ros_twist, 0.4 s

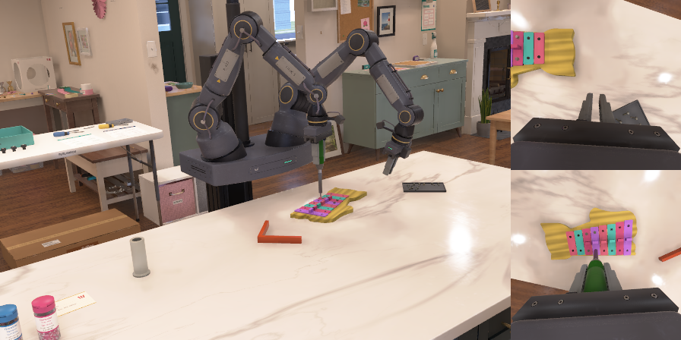R 362 55 929, 0 0 -100, 35 -94 0, 29. L 428 318 843, -35 -12 -93, -25 97 -2, 12. Base. Camera 1759 -1112 1434, -80 52 -28, 56 83 -7

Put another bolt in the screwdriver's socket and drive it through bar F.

right_twist: {linear: {x: 0.001, y: 0.000, z: -0.005}, angular: {x: 0.00, y: 0.00, z: 0.00}}
right_gripper: {position: 0.000}
left_twist: {linear: {x: 0.023, y: 0.114, z: -0.029}, angular: {x: -0.05, y: -0.53, z: -1.58}}
left_gripper: {position: 0.012}
cmd_vel: {linear: {x: 0.000, y: 0.000}, angular: {z: 0.000}}
